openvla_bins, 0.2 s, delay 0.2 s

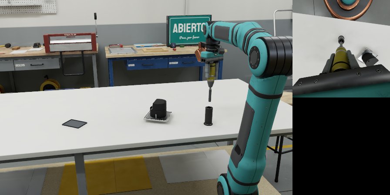R 330 -115 1384, 2 95 31, -87 17 -46, 37. Camera 607, -2 -95 -32

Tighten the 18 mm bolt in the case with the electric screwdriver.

128 128 128 128 128 128 62
